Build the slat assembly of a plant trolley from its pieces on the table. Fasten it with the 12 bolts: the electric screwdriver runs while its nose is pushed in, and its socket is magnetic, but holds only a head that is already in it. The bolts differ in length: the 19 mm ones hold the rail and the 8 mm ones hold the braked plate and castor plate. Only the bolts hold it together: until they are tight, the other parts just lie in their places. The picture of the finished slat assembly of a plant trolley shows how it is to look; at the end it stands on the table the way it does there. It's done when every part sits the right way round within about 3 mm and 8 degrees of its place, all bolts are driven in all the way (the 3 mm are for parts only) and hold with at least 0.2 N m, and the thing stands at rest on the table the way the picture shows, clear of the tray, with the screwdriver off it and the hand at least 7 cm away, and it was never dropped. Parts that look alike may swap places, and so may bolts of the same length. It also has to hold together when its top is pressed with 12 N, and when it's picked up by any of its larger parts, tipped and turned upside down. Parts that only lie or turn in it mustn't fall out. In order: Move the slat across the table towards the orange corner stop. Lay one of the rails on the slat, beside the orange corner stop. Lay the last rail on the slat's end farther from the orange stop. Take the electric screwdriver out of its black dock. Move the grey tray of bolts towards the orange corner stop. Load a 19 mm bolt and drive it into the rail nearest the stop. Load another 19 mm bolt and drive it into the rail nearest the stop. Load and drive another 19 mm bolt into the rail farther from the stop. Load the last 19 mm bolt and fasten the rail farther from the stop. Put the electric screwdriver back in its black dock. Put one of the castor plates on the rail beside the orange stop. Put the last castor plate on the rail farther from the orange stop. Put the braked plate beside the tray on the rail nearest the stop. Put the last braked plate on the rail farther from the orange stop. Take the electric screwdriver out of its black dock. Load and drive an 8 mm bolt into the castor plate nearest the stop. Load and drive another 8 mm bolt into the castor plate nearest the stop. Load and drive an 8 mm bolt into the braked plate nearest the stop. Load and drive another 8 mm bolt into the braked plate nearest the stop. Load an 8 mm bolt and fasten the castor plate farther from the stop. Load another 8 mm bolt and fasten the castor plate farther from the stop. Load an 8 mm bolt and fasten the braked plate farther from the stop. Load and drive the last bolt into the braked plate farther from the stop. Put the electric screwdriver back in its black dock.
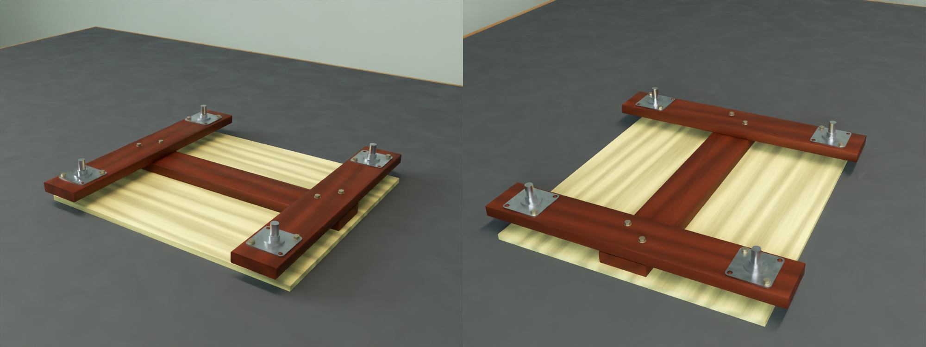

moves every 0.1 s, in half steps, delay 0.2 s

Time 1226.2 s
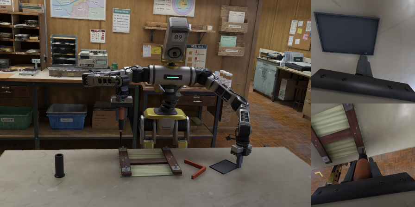C516 R461633626501600501401501487034e408590674 L624685606499600500585501553000e636616676

hold
hold
hold
hold
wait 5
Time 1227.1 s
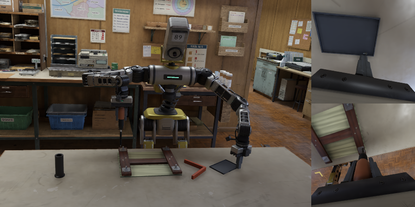C516 R461633626501600501401501487034e408590675 L624685606499600500585501553000e635616676

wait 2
L497502505
L493502510
L490502515
L489502517
L490502518
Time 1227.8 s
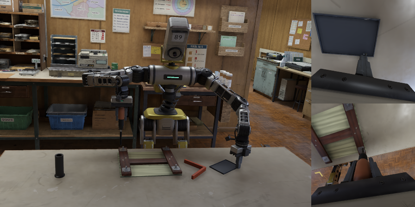C516 R461633626501600501401501487034e408590674 L623685607500600499585501553000e636616677

L490502518
L490502518
L492502516
hold
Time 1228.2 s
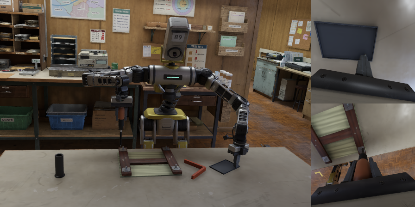C516 R461633626501600501401501487034e408590674 L621685610500600499585501553000e638616679

hold
L500496500
L501488498500500500514
L502480494500500500508
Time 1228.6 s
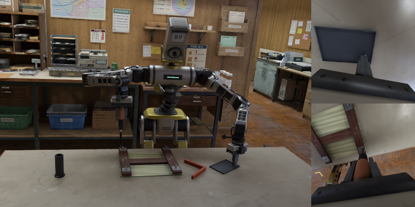C516 R461633626501600501401501487034e408590675 L620685612500600500585501553000e639617681

L500478493500500500507
L500480493
L499484494
L501492496
